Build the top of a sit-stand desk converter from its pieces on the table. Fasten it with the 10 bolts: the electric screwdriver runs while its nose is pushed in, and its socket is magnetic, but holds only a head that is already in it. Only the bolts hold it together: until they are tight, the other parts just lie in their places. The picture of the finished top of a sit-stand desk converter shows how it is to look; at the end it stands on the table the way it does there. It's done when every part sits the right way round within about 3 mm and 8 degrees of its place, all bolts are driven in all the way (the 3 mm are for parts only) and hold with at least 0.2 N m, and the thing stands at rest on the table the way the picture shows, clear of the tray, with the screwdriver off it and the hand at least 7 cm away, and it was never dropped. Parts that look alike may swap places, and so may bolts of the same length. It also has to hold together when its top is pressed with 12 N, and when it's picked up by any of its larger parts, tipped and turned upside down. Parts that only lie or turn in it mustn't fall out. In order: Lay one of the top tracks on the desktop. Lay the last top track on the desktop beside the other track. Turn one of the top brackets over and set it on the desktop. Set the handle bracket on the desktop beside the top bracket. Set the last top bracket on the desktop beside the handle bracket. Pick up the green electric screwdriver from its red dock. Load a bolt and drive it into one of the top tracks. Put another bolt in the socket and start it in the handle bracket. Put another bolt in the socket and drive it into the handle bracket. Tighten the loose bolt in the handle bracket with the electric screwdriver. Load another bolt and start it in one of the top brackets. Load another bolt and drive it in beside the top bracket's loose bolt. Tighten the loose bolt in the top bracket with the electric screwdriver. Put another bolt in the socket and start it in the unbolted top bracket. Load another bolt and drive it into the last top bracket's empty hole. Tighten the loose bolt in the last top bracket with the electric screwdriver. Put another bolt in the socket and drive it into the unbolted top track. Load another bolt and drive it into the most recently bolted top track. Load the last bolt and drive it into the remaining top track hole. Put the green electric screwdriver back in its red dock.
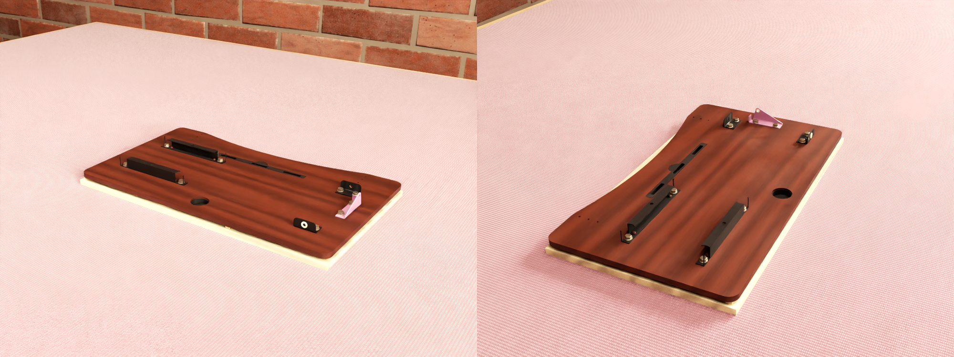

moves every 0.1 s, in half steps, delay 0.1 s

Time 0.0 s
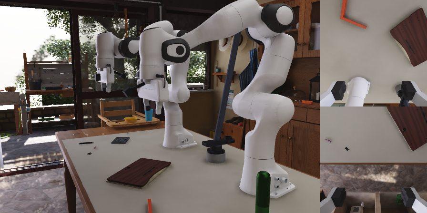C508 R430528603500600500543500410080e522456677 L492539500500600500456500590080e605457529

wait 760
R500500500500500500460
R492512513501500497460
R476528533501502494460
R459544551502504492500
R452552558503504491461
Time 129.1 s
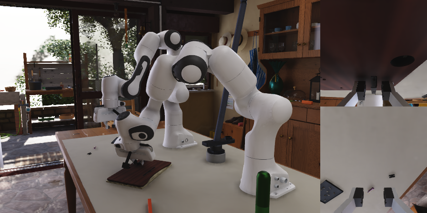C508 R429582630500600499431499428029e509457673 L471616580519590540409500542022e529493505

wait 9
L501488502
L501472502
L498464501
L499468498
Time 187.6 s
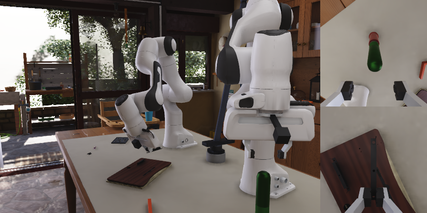C508 R486597570537589529569495427007e495471639 L562553412499600500400499508058e593456517

R503522508499466506500
R504524507501466504500
R504532507501466502500
R503540505501472502500e501518473
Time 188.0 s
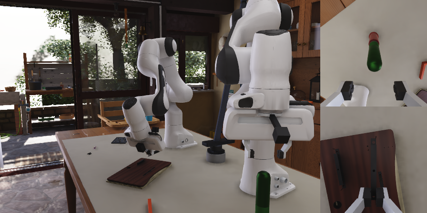C508 R487603572526589537585497448007e494474635 L562553412499600500400499508058e593456517

R501544502499484503500
R501540502
R499522503
hold
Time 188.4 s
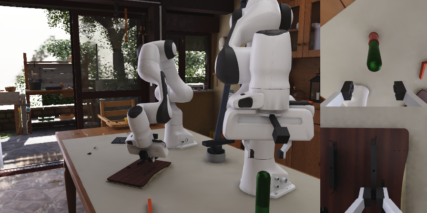C508 R487611573521590539590498457007e494477631 L562553412499600500400499508058e593456517

R499500498500500500500
hold
R500500500
hold
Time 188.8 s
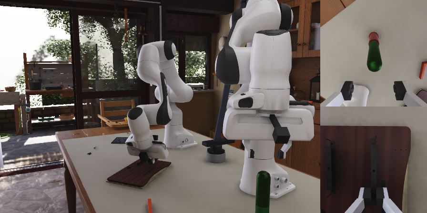C508 R487611572521590539590498457007e494477630 L562553412499600500400499508058e593456517

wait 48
R501502502
R501508502
R501514502502500499500
R500516500
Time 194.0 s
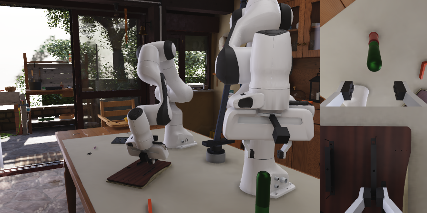C508 R487613573521589540590498457007e493478630 L562553412499600500400499508058e593456517

R500512500
hold
hold
hold
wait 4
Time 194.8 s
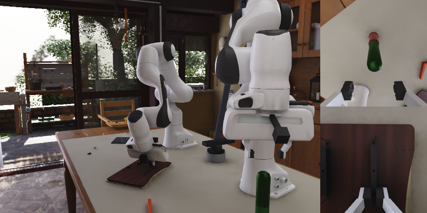C508 R487614573521589540590498457007e493479629 L562553412499600500400499508058e593456517

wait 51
R499502498
R499506498
R500508500
R500506500
hold
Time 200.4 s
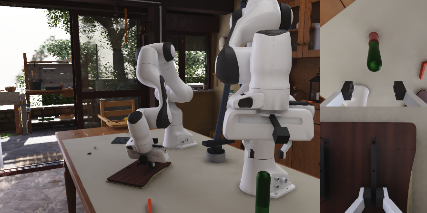C508 R487615572521589540590498457007e492480628 L562553412499600500400499508058e593456517

R500502500
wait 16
R500500500
hold
hold
hold
hold
hold
hold
hold
hold
hold
hold
hold
R500500500500500500516
hold
hold
hold
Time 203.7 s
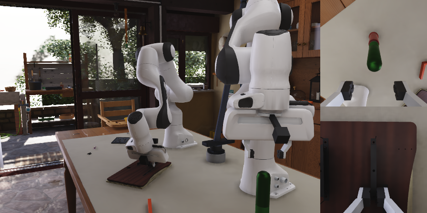C508 R487616572521589540590498457022e492480628 L562553412499600500400499508058e593456517

hold
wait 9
R500488500
R500472500
R499464498
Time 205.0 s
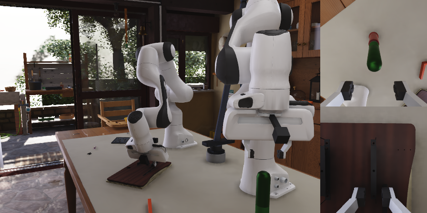C508 R487613572521589540590498457023e493478630 L562553412499600500400499508058e593456517

R500468500
R500478500
hold
hold
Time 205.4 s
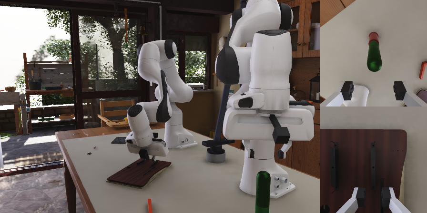C508 R487608572521589540590498457023e494476632 L562553412499600500400499508058e593456517

hold
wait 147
R493488500500502500500
R482470495498506501500
R462466504496514501515
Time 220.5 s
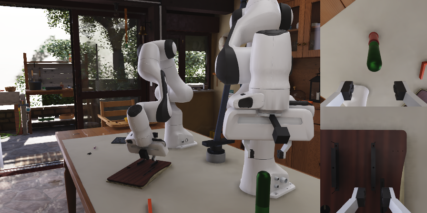C508 R486607572521589540590498457023e494475632 L562553412499600500400499508058e593456517

R442484529494524499500
R428500550494534499500
R424504555494536499500
R424504555496536498500
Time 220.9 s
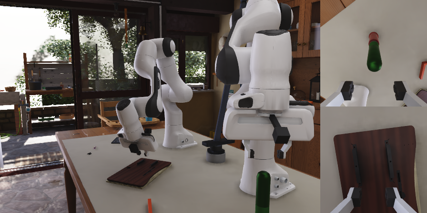C508 R475603577527590533582496443038e493472638 L562553412499600500400499508058e593456517

R424504555495536496500
R424502552495536496500 L500500500
R425500554497536495500
R427500556498536494500
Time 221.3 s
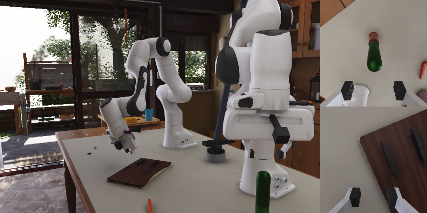C508 R459604589537591520563492423038e488471645 L562553412499600500400499508058e593456517

R425500557498536494500
R425500554500534493500
R427502556500534493500
R425502554501536490500
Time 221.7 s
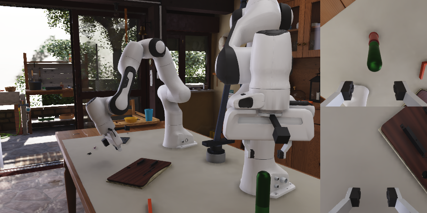C508 R441604602546589507537488408038e480472650 L562553412499600500400499508058e593456517

R424502555501536490500
R424502555501534487500
R425502554501534487500
R425502554503534486500
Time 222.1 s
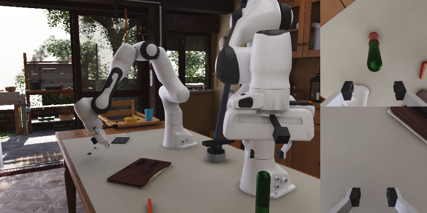C508 R424604614554584494510487401038e471476654 L562553412499600500400499508058e593456517

R424502552503532486500
R424504552502532484500
R425506554503532483500
R427508556503532483500
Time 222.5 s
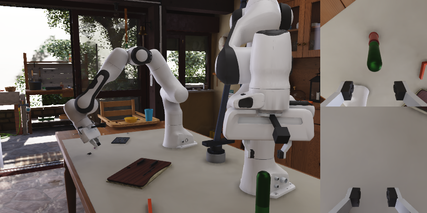C508 R410605623559579483488488401038e464482657 L562553412499600500400499508058e593456517

R427510556503532483500
R428510555504530481500
R430512551504528481500
R452518536503524483500
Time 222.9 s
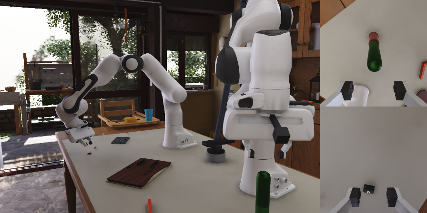C508 R392607636564571470461496408038e450496664 L562553412499600500400499508058e593456517

R487528516501514490500
R508526494499506496500
R508514494
hold
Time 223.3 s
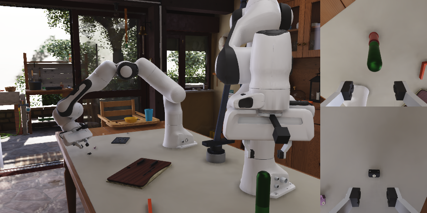C508 R389611640566567465453500412038e447501665 L562553412499600500400499508058e593456517

hold
hold
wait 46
R507506496
R519516490
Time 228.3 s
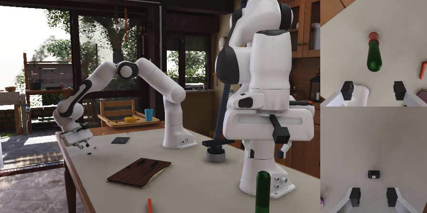C508 R389612639565567465452500412038e447501665 L562553412499600500400499508058e593456517

R528522484
R528522484500502500500
R521518488
R512512492
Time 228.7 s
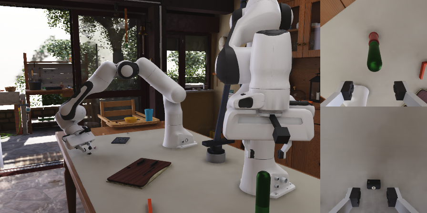C508 R394615637565567464452500412038e448500664 L562553412499600500400499508058e593456517

R507506496
R505504497
R503504498
R502504499
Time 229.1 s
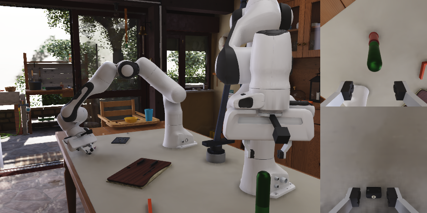C508 R396617635565567464452500412038e448500663 L562553412499600500400499508058e593456517

hold
R500504500
R500504500
R500506500
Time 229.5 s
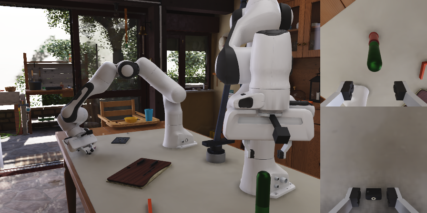C508 R396618635565567464452500412038e448500663 L562553412499600500400499508058e593456517

R500504500
R500504500
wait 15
R500502500
R500498500
hold
R500498500
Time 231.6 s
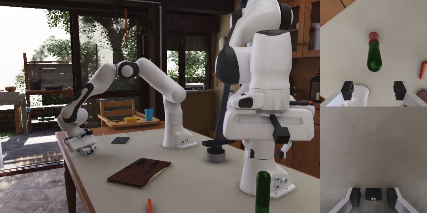C508 R396619635565567464452500412038e448500663 L562553412499600500400499508058e593456517

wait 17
R500500500500500500497
hold
hold
hold
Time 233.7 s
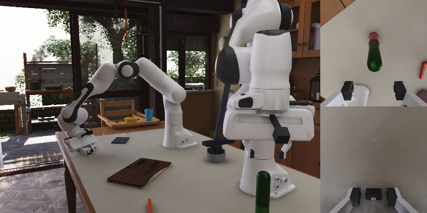C508 R396618635565567464452500412035e448500663 L562553412499600500400499508058e593456517

R500500500500500500497
hold
R500500500500500500497
hold
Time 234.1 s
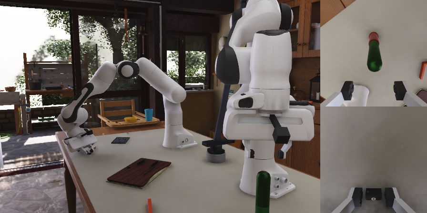C508 R396618635565567464452500412029e448500663 L562553412499600500400499508058e593456517

R500500500500500500497
hold
R500500500500500500497
hold
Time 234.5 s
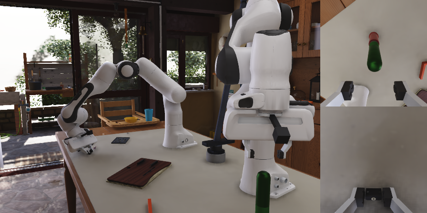C508 R396618635565567464452500412023e448500663 L562553412499600500400499508058e593456517

R500500500500500500497
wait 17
R500498500501500502500
R500496500505502504500
R500492500511504509500
R500494500519506514500
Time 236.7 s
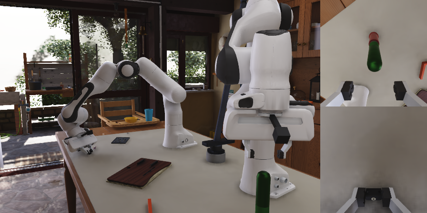C508 R396618635563569465451501413023e450498662 L562553412499600500400499508058e593456517

R499496498525508520500
R501498497527510523500
R499498498526512526500
R499498498526512526500
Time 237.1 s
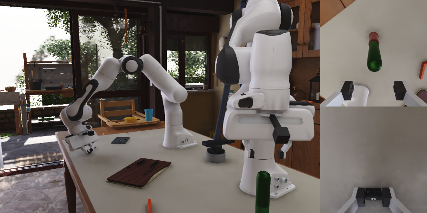C508 R396617635552581473445508417023e455492658 L562553412499600500400499508058e593456517

R502500499528510525500
R500500500528510525500
R499500498526512526500
R499500498525512524500
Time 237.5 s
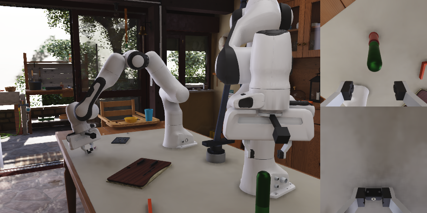C508 R396617635534593486436513424023e462485653 L562553412499600500400499508058e593456517

R501500497525512524500
R500502500528512525500
R500502500528512525500
R500502500528512525500
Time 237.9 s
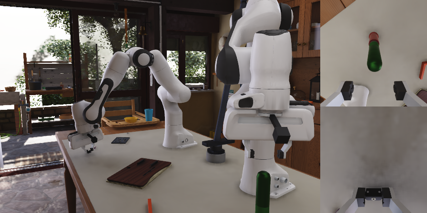C508 R396617634514599504426514435023e470483644 L562553412499600500400499507058e593456517

R500502500526510526500
R501504497526510526500
R500504500528512525500
R502504499528512525500
